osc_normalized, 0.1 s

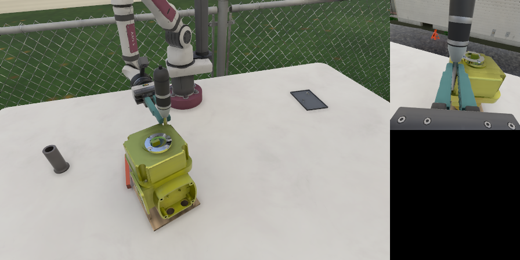R 394 -117 208, 95 28 -15, 29 -96 4, 10. Camera 866 -125 561, -74 15 -65, 22 97 -4

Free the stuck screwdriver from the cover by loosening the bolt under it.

[0.000, 0.000, 0.000, 0.004, -0.001, -0.007, 1.00]
